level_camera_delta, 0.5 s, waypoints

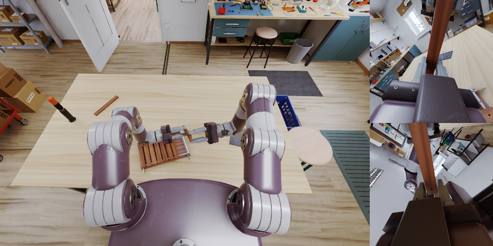R 32 654 354, -97 1 -23, 17 71 -68, 33. L -4 740 436, 98 0 20, 15 71 -69, 26. Base. Camera 1708, 0 83 55, 100 0 0

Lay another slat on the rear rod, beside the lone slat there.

R509500502500500500516 L500500500500500500496 B500500500
